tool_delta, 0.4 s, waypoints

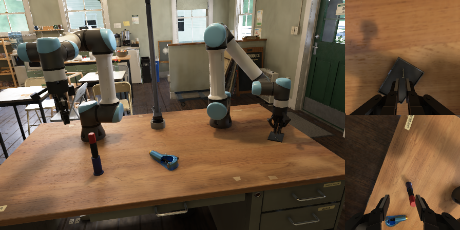R -441 329 866, 0 100 -1, -53 0 85, 54. L 579 603 1232, 1 100 1, -100 1 -2, 12. Camera 659, -2 37 93, 100 4 0

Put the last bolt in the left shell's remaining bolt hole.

R500500500 L500502528500501501499
